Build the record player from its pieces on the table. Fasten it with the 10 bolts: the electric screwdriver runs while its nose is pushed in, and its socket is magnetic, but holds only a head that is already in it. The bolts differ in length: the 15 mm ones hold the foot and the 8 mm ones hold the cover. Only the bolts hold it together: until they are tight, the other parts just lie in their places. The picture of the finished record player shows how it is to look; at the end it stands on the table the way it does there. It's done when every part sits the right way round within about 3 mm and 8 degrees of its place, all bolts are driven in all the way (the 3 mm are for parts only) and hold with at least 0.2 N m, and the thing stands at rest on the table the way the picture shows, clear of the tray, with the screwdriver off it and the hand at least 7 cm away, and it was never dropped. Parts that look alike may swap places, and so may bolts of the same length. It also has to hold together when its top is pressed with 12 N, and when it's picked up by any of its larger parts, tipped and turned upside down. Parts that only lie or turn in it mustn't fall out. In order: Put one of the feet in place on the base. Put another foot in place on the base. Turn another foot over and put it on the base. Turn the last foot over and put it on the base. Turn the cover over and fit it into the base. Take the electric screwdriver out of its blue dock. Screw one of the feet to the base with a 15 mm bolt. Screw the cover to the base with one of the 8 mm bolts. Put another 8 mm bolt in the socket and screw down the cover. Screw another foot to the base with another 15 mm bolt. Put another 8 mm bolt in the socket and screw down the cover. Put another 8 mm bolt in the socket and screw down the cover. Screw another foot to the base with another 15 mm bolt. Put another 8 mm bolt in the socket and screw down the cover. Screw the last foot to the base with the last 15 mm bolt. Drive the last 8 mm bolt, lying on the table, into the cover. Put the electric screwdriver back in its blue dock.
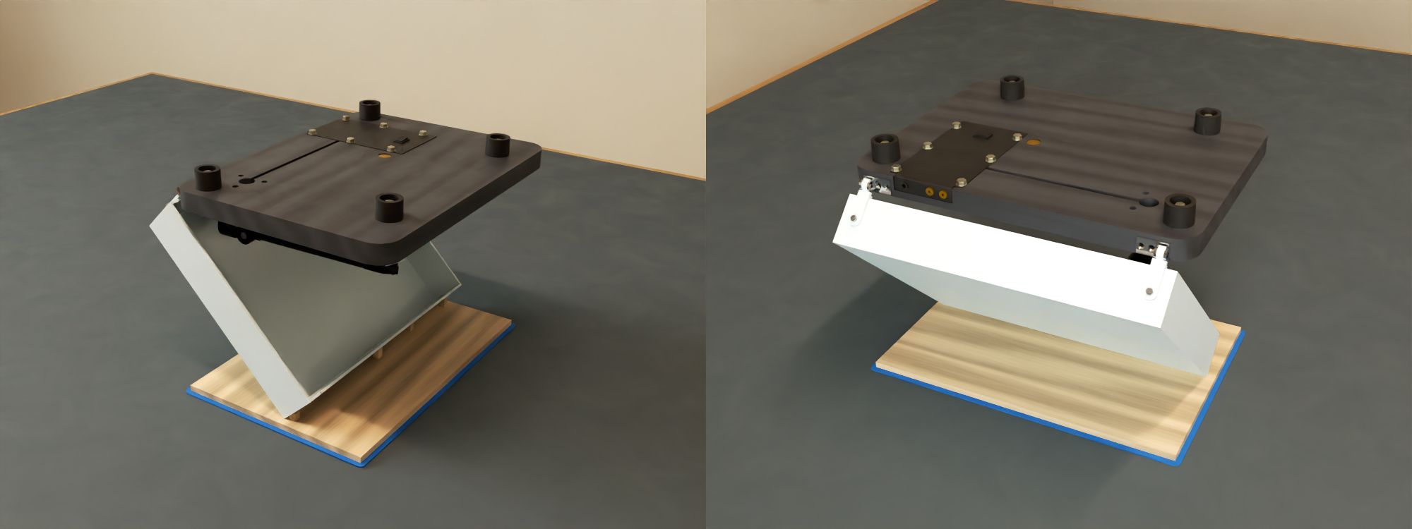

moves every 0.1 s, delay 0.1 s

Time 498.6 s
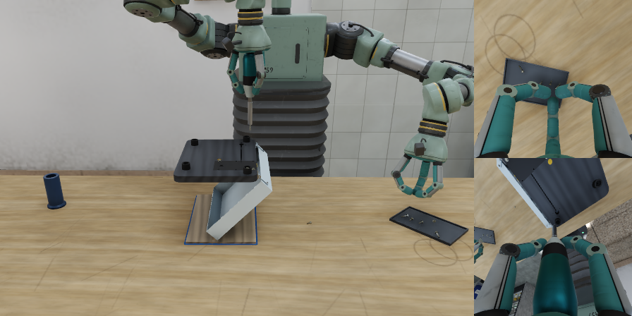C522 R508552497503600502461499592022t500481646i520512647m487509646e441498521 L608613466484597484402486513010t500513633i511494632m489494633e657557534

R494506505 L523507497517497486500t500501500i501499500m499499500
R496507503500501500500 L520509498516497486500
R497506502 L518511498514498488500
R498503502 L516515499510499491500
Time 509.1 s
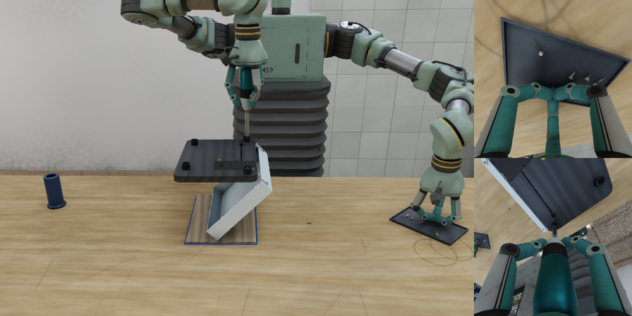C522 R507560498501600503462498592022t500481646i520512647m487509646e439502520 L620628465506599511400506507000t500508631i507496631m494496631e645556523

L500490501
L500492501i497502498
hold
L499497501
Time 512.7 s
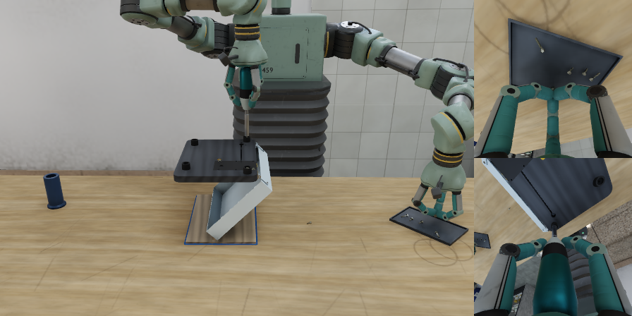C522 R507560498502600503462498592022t500481646i520512647m487509646e439502520 L620625465506599511400506507000t500508631i507496631m494496631e646555523

Rt501526484
R499499502t501526484
Rt501526484
Rt501526484
Rt501526484
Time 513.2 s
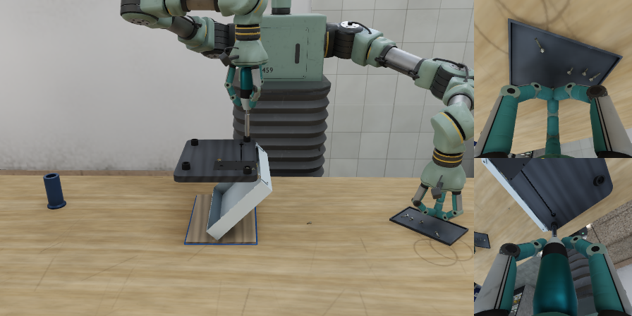C522 R507560498502600502462498592022t500481646i520512647m487509646e439502520 L620625465506599511400506507000t500508631i507496631m494496631e646555523

Rt501526484
R499499501t501526484
Rt501526484
Rt501526484
Rt501526484
Rt501526484
Rt501526484
Rt501526484
Rt501526484
Rt501526484
Rt501526484
Rt501526484
Rt501526484
Rt501526484
Rt501526484
Rt501526484
Rt501526484
R499501501t501526484
R499503501t501526484
R499504501t501526484
R499505501t501526484
Rt501526484
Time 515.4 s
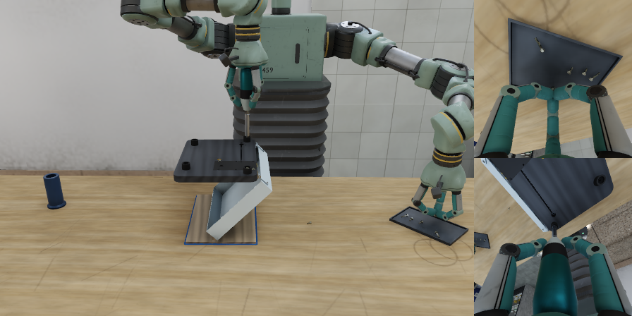C522 R507561498502600502462498592022t500481646i520512647m487509646e439503520 L620625465506599510400506507000t500508631i507496631m494496631e646555523

R499504501t501526484
R498504501t501526484
Rt501526484
Rt501526484
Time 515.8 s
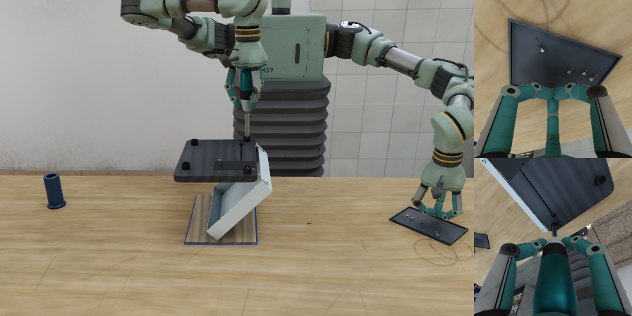C522 R507561498502600502462498592022t500481646i520512647m487509646e439503520 L620625465506599510400506507000t500508631i507496631m494496631e645555522

Rt501526484
Rt501526484
R499503500t501526484
Rt501526484
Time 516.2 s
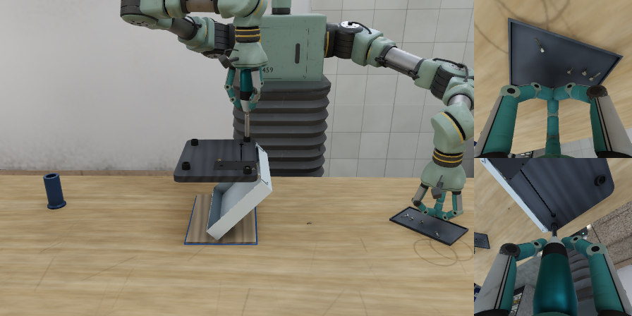C522 R507561498502600502462498592022t500481646i520512647m487509646e439503520 L620625465506599511400506507000t500508631i507496631m494496631e645555522

R499503501t501526484
R499503502t501526484
Rt501526484
Rt501526484
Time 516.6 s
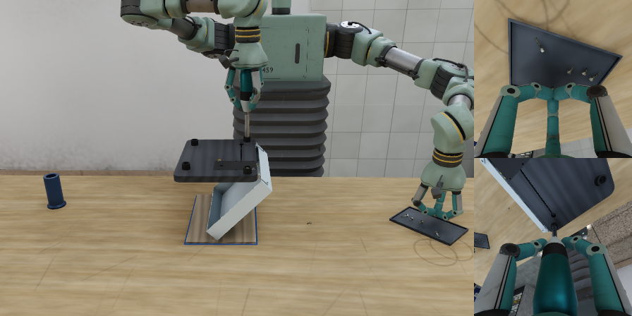C522 R507562498502600502462498592022t500481646i520512647m487509646e439503520 L620625465506599510400506507000t500508631i507496631m494496631e645555522

R498503501
hold
hold
R499503501t501526484
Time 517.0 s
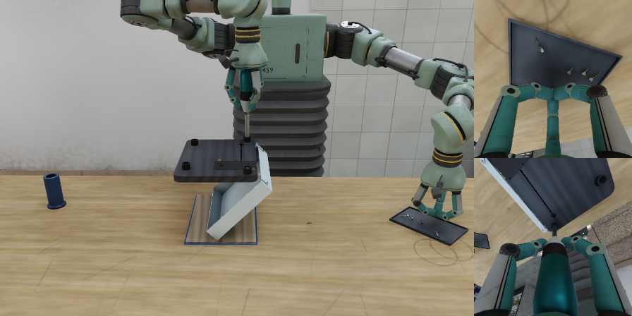C522 R507562498502600502462499592022t500481646i520512647m487509646e439503520 L620625465506599510400506507000t500508631i507496631m494496631e645555522

Rt501526484
R499503501
hold
R499503501t501526484
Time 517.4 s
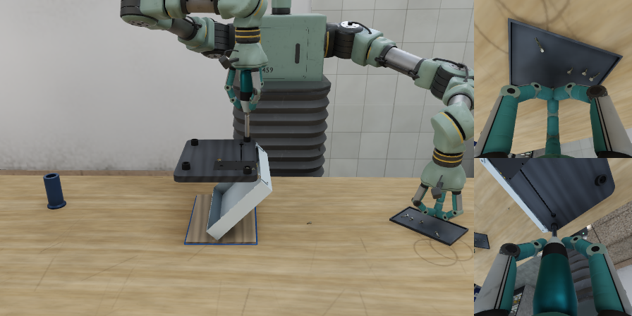C522 R507562498502600502462499592022t500481646i520512647m487509646e439504520 L620625465506599510400506507000t500508631i507496631m494496631e645555522

Rt501526484
R499503501
R499504501
hold
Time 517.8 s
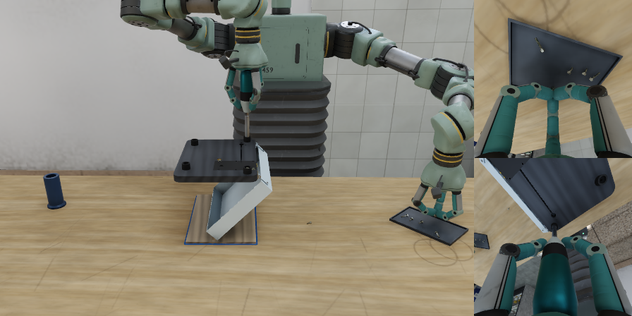C522 R507562498502600502462498592022t500481646i520512647m487509646e439504520 L620625465506599510400506507000t500508631i507496631m494496631e645555522

R499505501
hold
R499505501
R498506501
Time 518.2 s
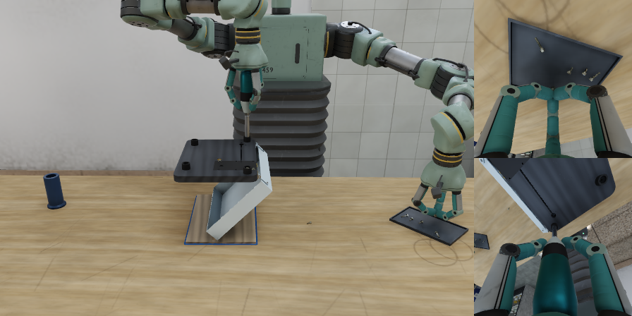C522 R507562498502600502462499592022t500481646i520512647m487509646e439504520 L620625465506599510400506507000t500508631i507496631m494496631e645555522

hold
R498507501
R499507501
R499508501t501526485
